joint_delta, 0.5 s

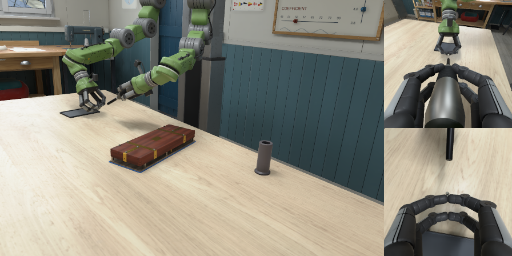R joints -15 22 39 20 65 -99 21, 549 75 34, -15 55 -82, 95 32 3, 0, tips 18 -7 130, 18 6 130, -18 6 130, -18 -7 130. L joints 36 -8 66 29 109 -135 37, 502 246 137, 24 -84 -49, -96 -27 0, 11, tips 19 13 144, 18 -14 145, -18 -12 144, -18 12 144. Torso joints 709. Base. Camera 1109 1362 423, -62 -72 -32, -76 64 5

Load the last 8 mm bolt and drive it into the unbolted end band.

R500499485508509509526500t500502499i500497498m500497499r500503499 L500494517487497504496489t497483492i508526486m508522489r508476486 T498 B500500500
